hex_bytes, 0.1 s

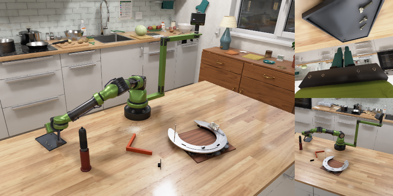R -477 696 1085, -48 59 65, -81 0 -59, 10. Camera 747, 1 42 91, 100 -3 0

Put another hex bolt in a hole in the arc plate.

80C813841800800800E47
